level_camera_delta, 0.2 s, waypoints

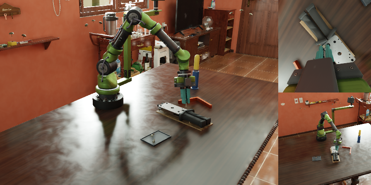R 238 577 1385, 7 95 -31, -97 0 -24, 11. Camera 658, 0 36 93, 100 -1 0

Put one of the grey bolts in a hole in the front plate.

R501507503498498500489
